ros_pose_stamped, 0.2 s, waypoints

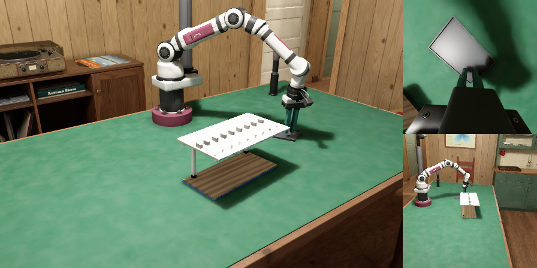R 408 267 32, -11 4 -99, 38 92 -1, 13. Camera 1231 -710 570, -75 52 -41, 57 82 0
pose: {position: {x: 0.4084, y: 0.2671, z: 0.0316}, orientation: {x: -0.195, y: -0.979, z: -0.007, w: 0.056}}
gripper: {position: 0.0126}

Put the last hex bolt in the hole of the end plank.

pose: {position: {x: 0.4146, y: 0.2652, z: 0.0293}, orientation: {x: -0.190, y: -0.977, z: -0.019, w: 0.098}}
gripper: {position: 0.0151}
